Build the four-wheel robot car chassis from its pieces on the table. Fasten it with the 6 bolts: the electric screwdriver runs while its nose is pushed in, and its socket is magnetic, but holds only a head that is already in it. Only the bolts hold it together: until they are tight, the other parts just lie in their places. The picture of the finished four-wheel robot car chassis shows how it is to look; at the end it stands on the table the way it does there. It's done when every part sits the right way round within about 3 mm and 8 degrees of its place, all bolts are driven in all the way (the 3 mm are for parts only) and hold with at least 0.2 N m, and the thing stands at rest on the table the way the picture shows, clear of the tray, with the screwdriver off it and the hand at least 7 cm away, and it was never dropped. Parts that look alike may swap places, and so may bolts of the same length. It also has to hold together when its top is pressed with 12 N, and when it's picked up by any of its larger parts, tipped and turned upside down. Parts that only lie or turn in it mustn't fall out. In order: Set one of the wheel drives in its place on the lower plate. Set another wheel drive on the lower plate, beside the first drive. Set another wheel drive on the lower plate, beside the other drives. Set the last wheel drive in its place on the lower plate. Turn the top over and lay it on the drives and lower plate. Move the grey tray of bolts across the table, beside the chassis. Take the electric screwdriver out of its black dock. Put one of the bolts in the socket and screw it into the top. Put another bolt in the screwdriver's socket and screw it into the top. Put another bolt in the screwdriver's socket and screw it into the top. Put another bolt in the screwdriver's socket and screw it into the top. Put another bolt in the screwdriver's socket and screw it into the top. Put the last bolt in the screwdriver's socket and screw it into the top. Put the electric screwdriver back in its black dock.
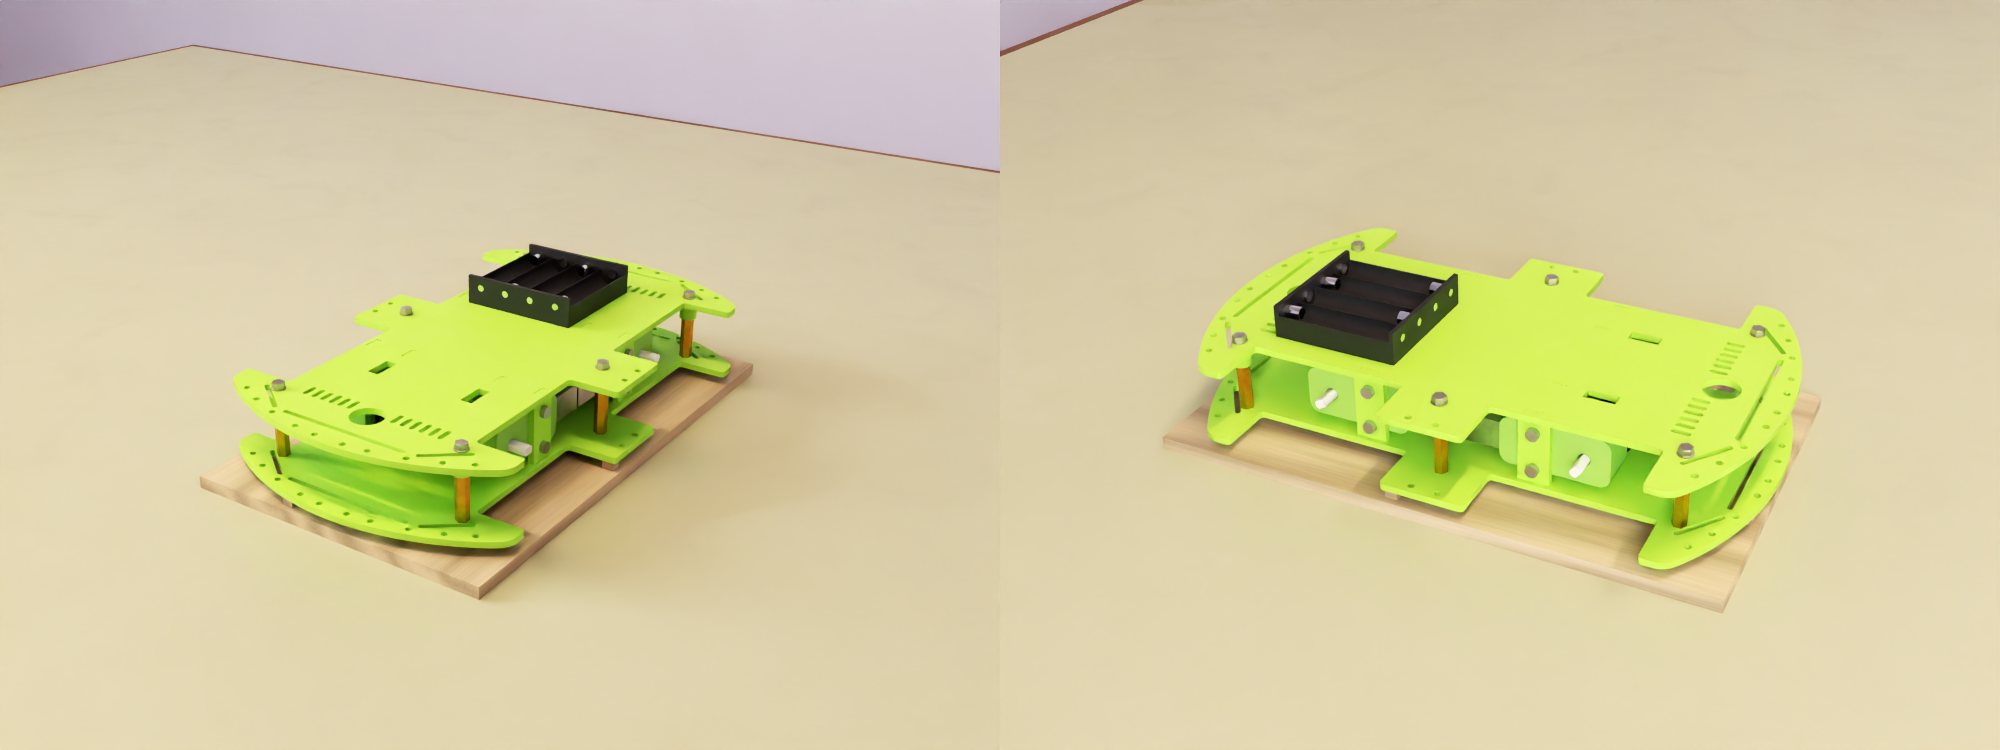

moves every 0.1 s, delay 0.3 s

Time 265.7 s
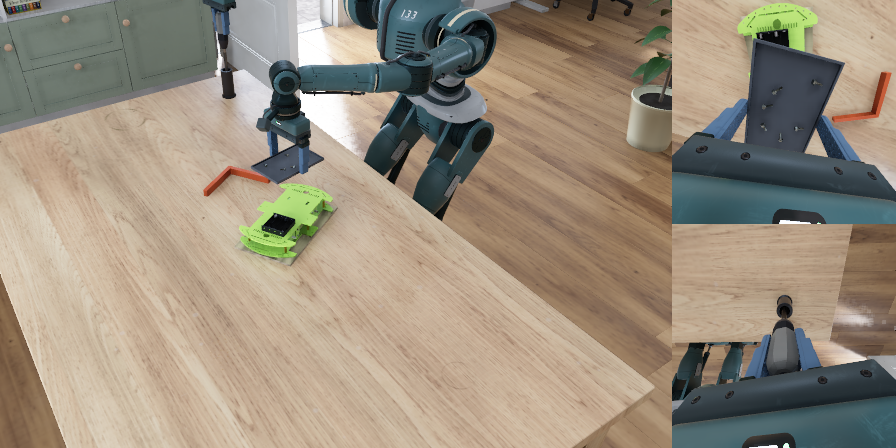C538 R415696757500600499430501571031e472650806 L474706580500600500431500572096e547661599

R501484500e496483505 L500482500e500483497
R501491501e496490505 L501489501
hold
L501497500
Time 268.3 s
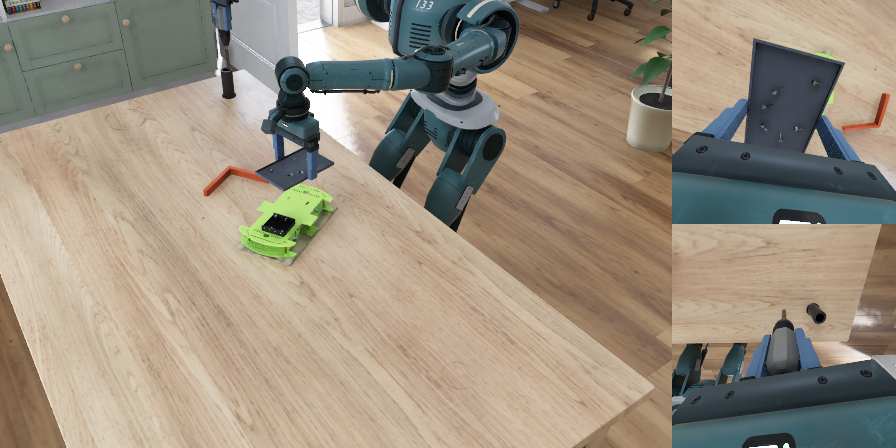C538 R422684729500600499430501572031e478636779 L480694551500600500431500572096e552646572

B514539500
R500499501 B514540500
B514539500
B514539499
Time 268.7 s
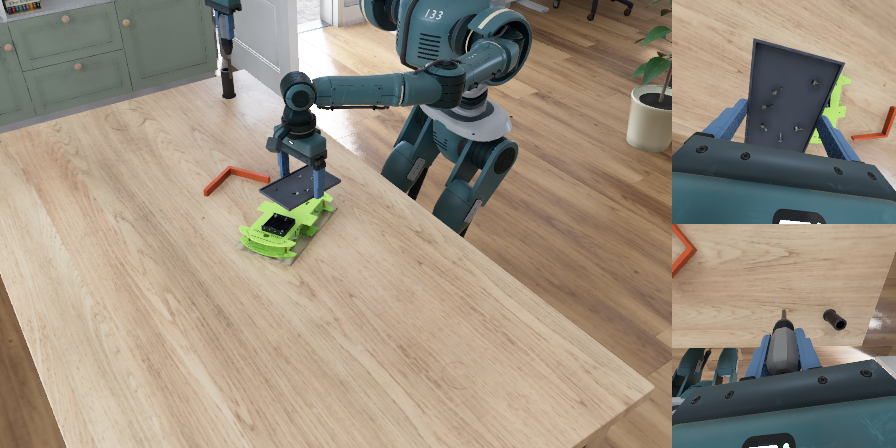C538 R425684712500600499430501572031e482636762 L484694534500600500431500572096e556646555

B513538499
B513536499
B512534500
B512532500
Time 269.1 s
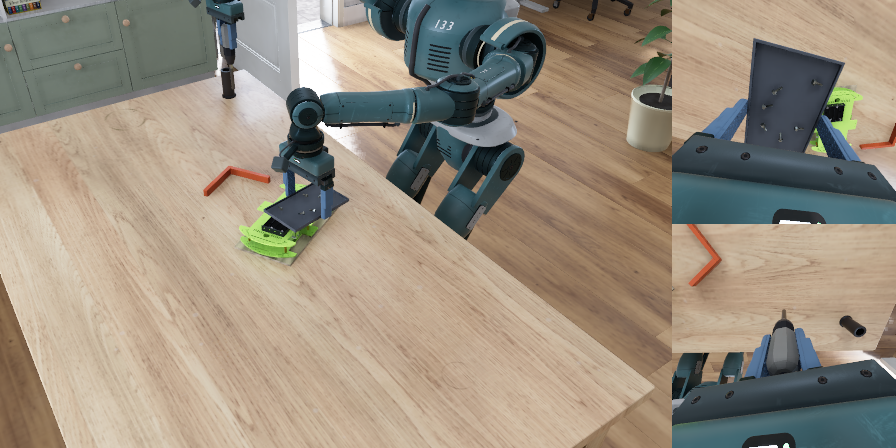C538 R429684694500600499430501572031e485636745 L487694516500600500431500572096e559646538

B511531500
B510528500
B509525500
B508522500
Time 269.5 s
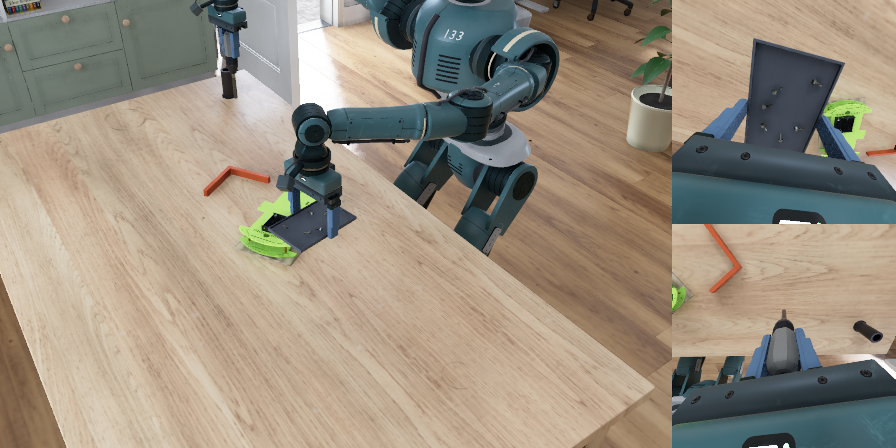C538 R432684679500600499430501572031e489636730 L490694501500600500431500572096e563646522

B507519500
B505516500
B504512500
B503508500
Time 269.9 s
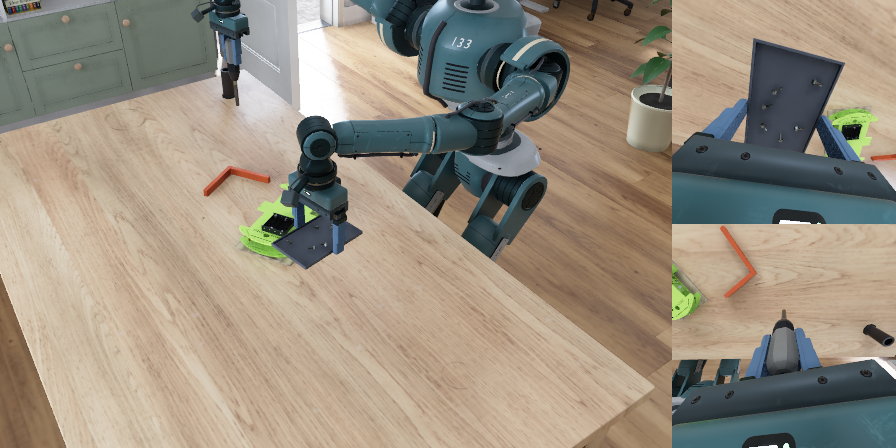C538 R434684669500600499430501572031e491636718 L493694491500600500431500572096e565646511

B502505500
hold
hold
hold
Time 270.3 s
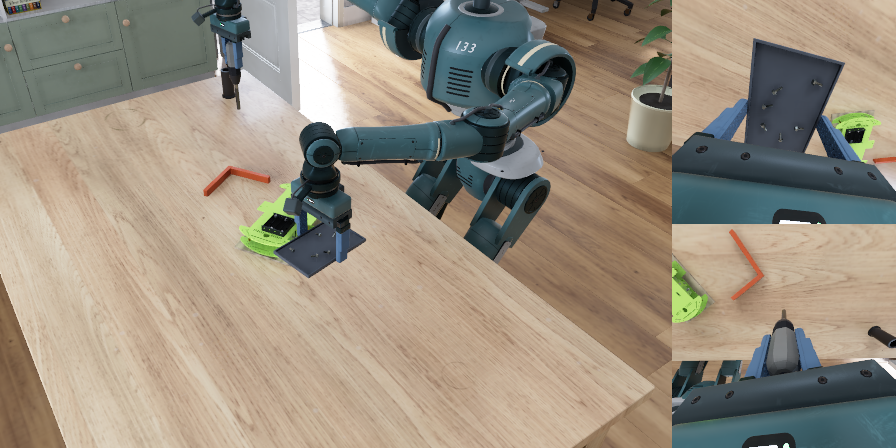C538 R436684664500600499430501572031e493636712 L494694486500600500431500572096e566646505

hold
hold
hold
hold
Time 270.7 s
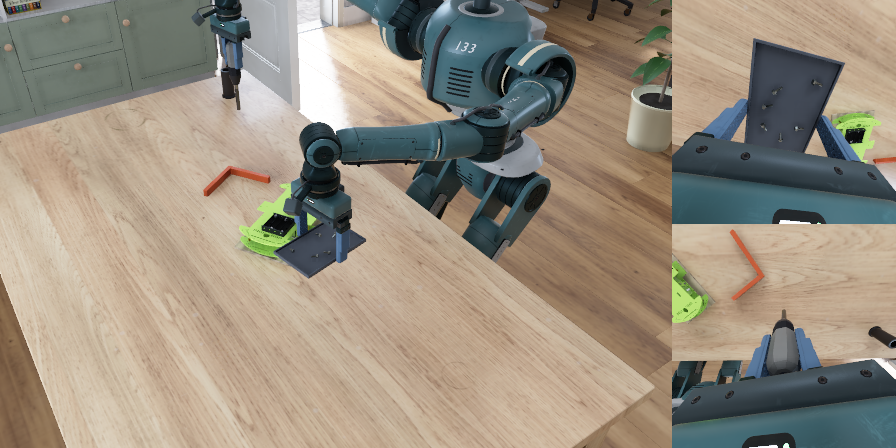C538 R436684664500600499430501572031e493636712 L494694486500600500431500572096e566646505

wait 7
L503499504500502500500
L506501508500504500500
L513506515500507500500
L518510522500510500500
L522515527500512500500
L523516528500513500500
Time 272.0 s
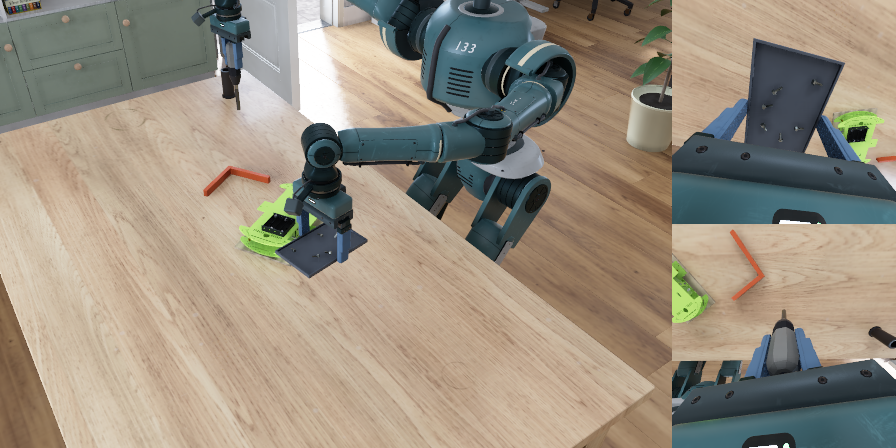C538 R436684664500600499430501572031e493636712 L495695487500600500433500574096e568647503

L523516528500513500500
L523515528500513500500
L523515528501513500500
L523515529501513500500
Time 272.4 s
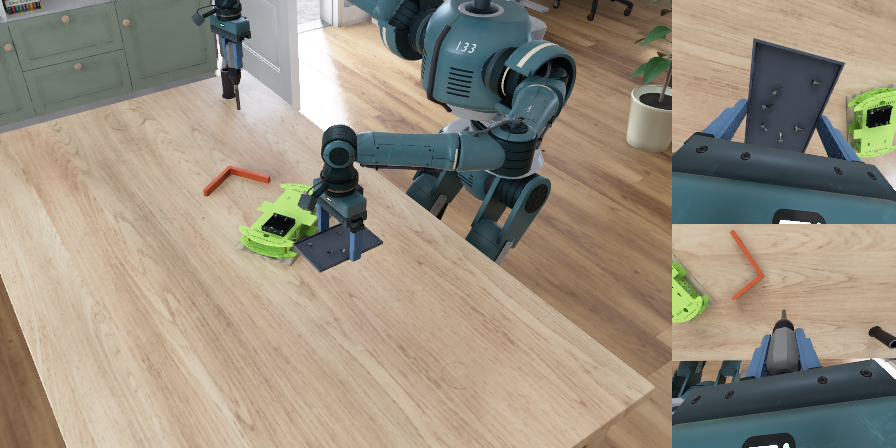C538 R436684664500600499430501572031e493636712 L503702497500600499446500584096e579650497

L522515528500513500500
L522514528500513500500
L523514528500513500500
L524515528500513500500
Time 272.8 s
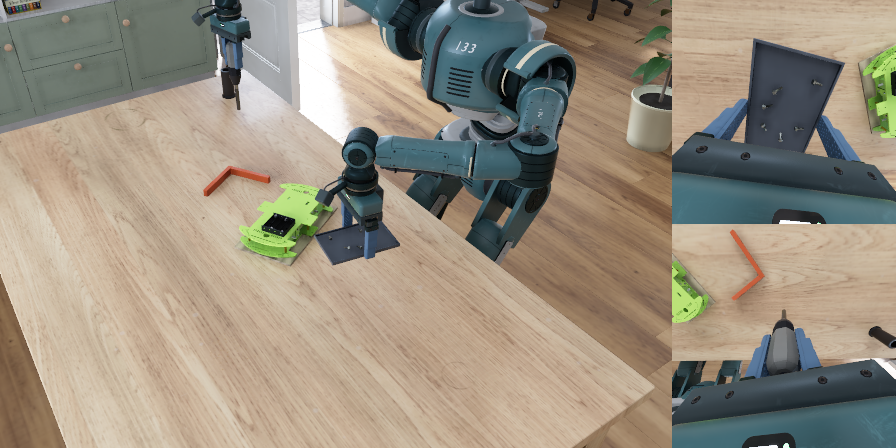C538 R436684664500600499430501572031e493636712 L513710509499600500464500593096e587653493

L524515529500513499500
L524515529500514499500e507504499
Re500500500 L523516529500514500500
L523516528501513500500e505506499
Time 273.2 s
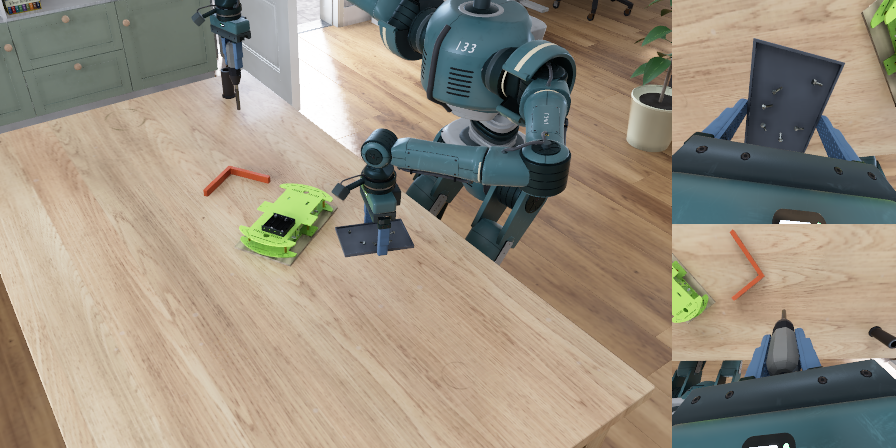C538 R436684664500600499430501572031e493636712 L523717520499600499483501598096e593656492

L523517527501512499500
L520513525500512500500
L517519521500510500500
L511526515500507500500
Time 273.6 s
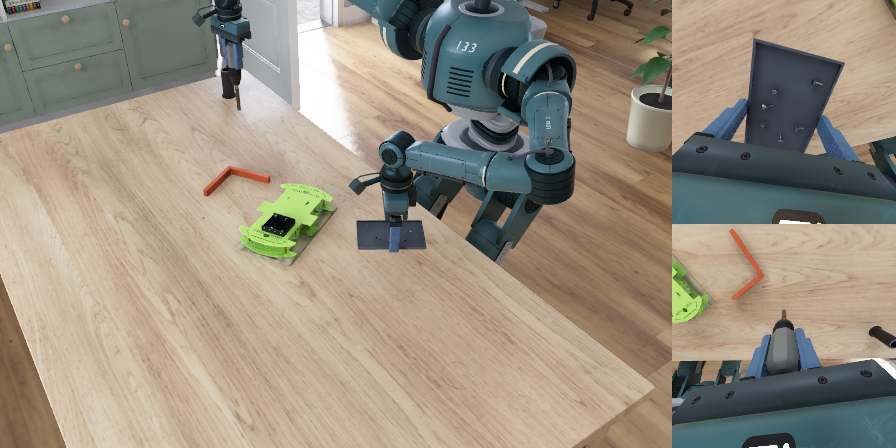C538 R436684664500600499430501572031e493637712 L534726532500600500503500600096e595660491

L505531508
L503534503e496514503
L501530500
L500524499
